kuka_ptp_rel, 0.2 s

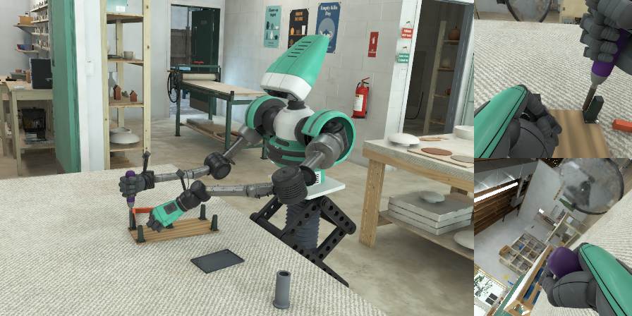R joints 44 14 -20 61 123 -43 -6, 667 -47 198, 0 99 12, 100 -1 8, 0, tips 35 63 103, 20 35 71, 6 36 68, -9 33 63, -22 32 60. L joints 76 28 -92 87 24 -40 117, 612 -37 51, 16 -61 -77, -97 -25 0, 0, tips 21 -44 81, 17 -48 125, 6 -43 74, -10 -40 66, -22 -39 60. Torso joints 227. Base. Camera 1072 1365 686, -48 -84 -25, -88 48 5

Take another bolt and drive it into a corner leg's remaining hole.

R: PTP_REL {A1 -0.04, A2 -0.05, A3 0.13, A4 -0.23, A5 0.07, A6 -0.20, A7 -0.25}
